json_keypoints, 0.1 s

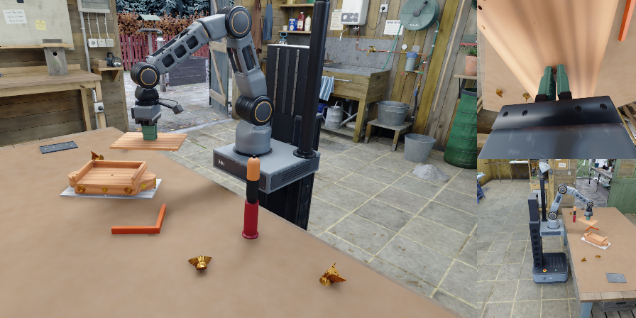R 460 -71 220, -1 0 -100, 73 69 -1, 7. Base. Camera 922 815 549, -64 -66 -39, -73 69 3
{"arm": {"points": [461.4, -70.7, 340.0, 450.6, -80.1, 220.1, 470.3, -61.5, 219.9]}, "base": [0.0, 0.0, 0.000]}

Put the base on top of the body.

{"arm": {"points": [486.2, -116.6, 318.9, 478.5, -125.2, 199.0, 492.9, -111.2, 198.8]}}
